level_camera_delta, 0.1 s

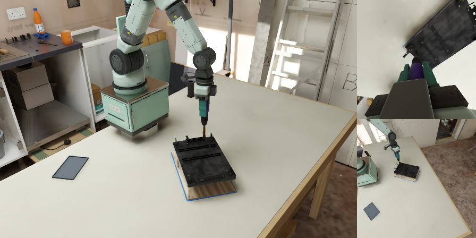R 86 613 1128, 1 100 -1, -31 0 -95, 34. Camera 838, -2 50 87, 100 3 0

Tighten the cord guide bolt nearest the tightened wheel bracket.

R500502500500500500466
